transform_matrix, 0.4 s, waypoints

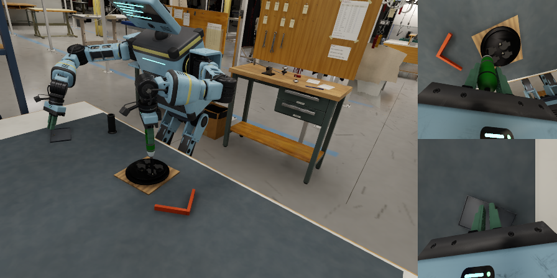R 600 -286 816, 37 3 -93, 9 -100 0, 10. L 529 376 985, -9 -3 -100, -51 -86 7, 33. Base. Camera 1126 1044 1466, -74 -49 -47, -59 80 10
right matrix: 0.926 0.088 0.368 0.600 0.082 -0.996 0.032 -0.286 0.369 0.000 -0.929 0.816; gripper: 0.010
left matrix: 0.856 -0.509 -0.085 0.529 -0.513 -0.858 -0.033 0.376 -0.057 0.072 -0.996 0.985; gripper: 0.033
base: 0.000 0.000 0.000

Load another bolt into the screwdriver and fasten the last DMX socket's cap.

right matrix: 0.926 0.088 0.368 0.599 0.082 -0.996 0.032 -0.286 0.369 0.000 -0.929 0.816
left matrix: 0.856 -0.509 -0.086 0.529 -0.513 -0.858 -0.032 0.377 -0.057 0.072 -0.996 0.981; gripper: 0.000
